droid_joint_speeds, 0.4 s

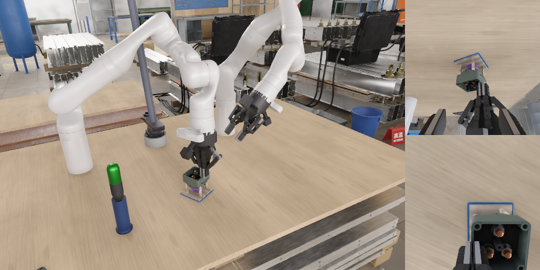R joints 77 60 71 88 -58 75 -60, 453 20 98, 0 0 -100, -89 -46 0, 2. L joints -43 38 -53 118 -25 37 -73, 425 152 188, 1 -70 -71, 100 1 0, 60. Camera 1184 -330 605, -82 39 -43, 45 89 -3

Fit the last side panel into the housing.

[0.00, 0.01, -0.01, 0.01, -0.01, -0.01, 0.01, 1.00, 0.00, 0.00, 0.00, 0.00, 0.00, 0.00, 0.00, 0.29]
